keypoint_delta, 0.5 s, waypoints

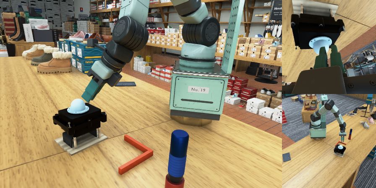R -151 203 566, -56 82 12, -30 -7 -95, 11. Camera 389, 1 32 95, 100 -4 0

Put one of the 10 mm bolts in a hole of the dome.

R461498651512514462525512459
